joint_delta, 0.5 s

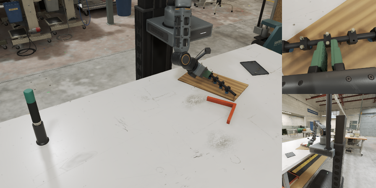R joints 33 60 99 56 64 18, 461 -91 47, 15 80 -58, 99 -15 5, 12. Torso joints 525. Base. Camera 1317 -970 732, -71 41 -57, 50 86 -1

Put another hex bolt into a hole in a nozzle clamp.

R500475514493501511501 B500500500
